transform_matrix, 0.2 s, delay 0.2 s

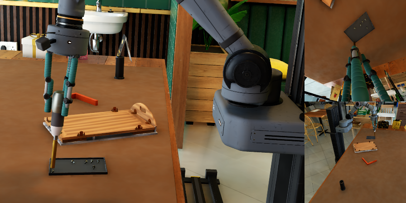R 557 95 170, 10 9 -99, -96 -25 -12, 37. Base. Camera 337 1227 528, -1 -96 -28, -100 -1 6
matrix: 0.254 -0.962 0.100 0.557 -0.965 -0.245 0.092 0.095 -0.064 -0.120 -0.991 0.170; gripper: 0.037
base: 0.000 0.000 0.000

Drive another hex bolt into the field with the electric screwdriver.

matrix: 0.292 -0.924 0.245 0.530 -0.927 -0.211 0.309 0.055 -0.234 -0.317 -0.919 0.158; gripper: 0.020
